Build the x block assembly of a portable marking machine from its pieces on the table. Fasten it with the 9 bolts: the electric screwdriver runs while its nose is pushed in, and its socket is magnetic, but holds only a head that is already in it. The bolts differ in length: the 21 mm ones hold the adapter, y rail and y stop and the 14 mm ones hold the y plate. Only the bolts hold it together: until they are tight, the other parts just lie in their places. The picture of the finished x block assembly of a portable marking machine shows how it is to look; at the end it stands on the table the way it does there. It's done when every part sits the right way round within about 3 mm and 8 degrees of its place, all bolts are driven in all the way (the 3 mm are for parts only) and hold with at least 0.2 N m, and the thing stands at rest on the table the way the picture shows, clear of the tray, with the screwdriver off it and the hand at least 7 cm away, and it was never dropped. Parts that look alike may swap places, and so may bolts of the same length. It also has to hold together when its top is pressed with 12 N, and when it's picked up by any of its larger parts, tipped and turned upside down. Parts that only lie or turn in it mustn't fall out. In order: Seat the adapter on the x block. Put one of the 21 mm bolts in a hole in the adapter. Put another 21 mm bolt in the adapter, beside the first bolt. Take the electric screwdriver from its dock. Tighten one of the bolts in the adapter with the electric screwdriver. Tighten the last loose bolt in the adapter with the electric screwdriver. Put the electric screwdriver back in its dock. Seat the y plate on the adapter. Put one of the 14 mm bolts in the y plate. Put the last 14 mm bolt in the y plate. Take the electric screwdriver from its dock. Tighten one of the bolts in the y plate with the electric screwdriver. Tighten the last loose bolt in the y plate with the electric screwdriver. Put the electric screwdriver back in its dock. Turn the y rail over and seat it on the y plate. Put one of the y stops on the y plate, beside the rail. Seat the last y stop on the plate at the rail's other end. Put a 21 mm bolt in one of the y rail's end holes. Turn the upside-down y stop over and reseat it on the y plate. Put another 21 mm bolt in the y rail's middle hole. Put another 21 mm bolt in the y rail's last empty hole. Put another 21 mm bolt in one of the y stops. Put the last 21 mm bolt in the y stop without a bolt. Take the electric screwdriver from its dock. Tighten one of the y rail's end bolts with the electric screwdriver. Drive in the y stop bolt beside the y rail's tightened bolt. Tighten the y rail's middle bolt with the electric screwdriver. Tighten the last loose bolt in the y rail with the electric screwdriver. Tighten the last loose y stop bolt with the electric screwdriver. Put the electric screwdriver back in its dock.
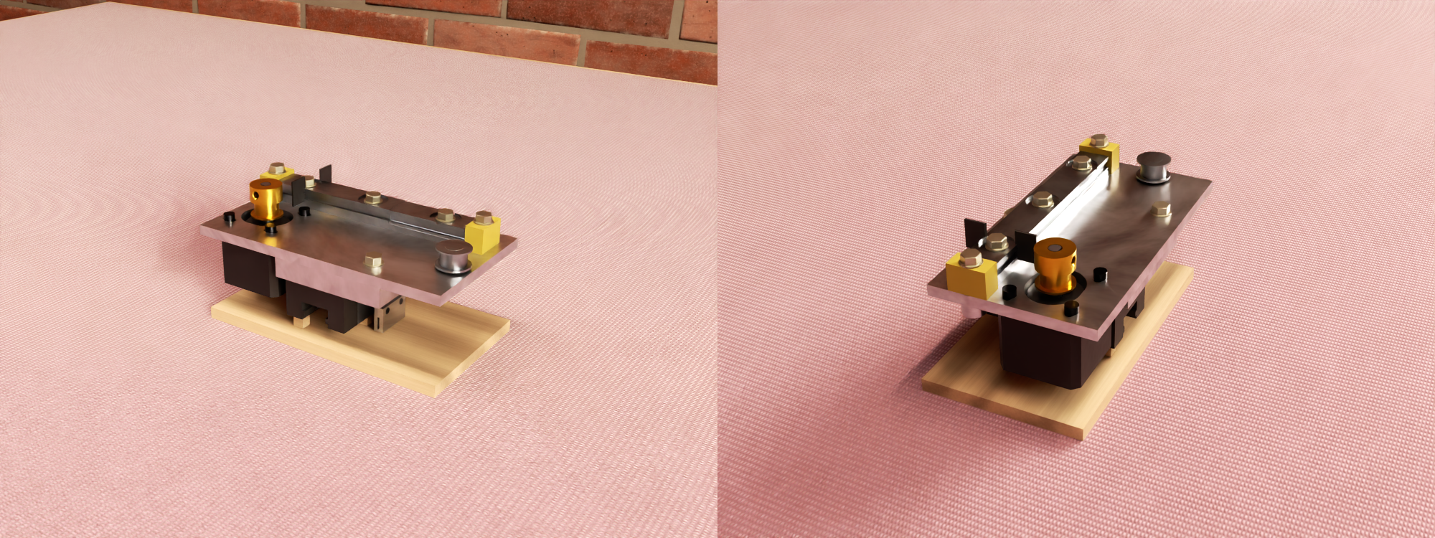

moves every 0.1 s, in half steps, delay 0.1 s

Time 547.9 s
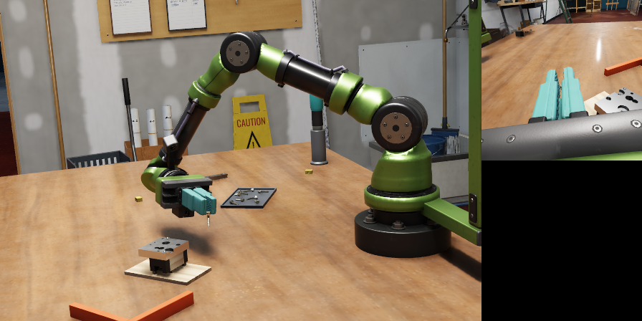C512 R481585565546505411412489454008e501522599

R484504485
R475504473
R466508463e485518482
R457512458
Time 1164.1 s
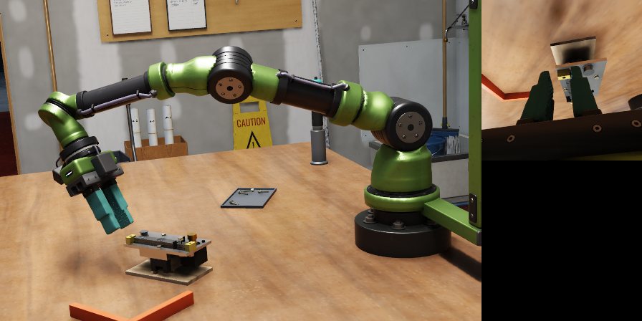C512 R443591560542586472553501585025e494528562

R507518495
R507514495
R508510497
R504508499
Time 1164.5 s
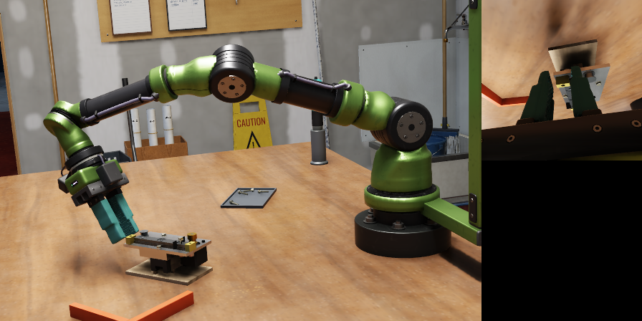C512 R445595559542587473553501585025e495528560

hold
hold
R500500500500500500475
hold
hold
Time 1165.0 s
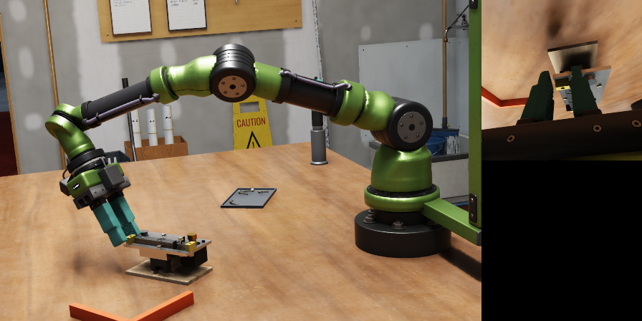C512 R445596559542587473553501584025e495527559

hold
hold
hold
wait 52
R498496501
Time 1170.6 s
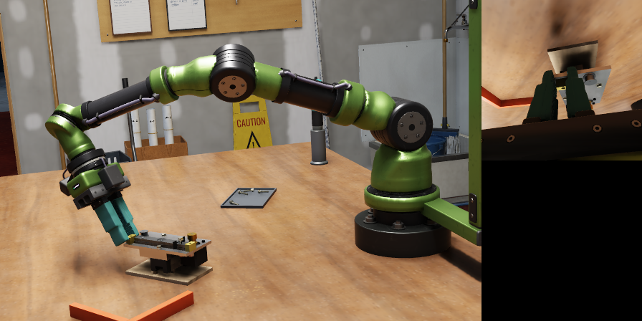C512 R445596559542587473554501584016e495527559

R495490504500498500500
R494480506500494500500
R493474511497488503500
R496472518494476506500
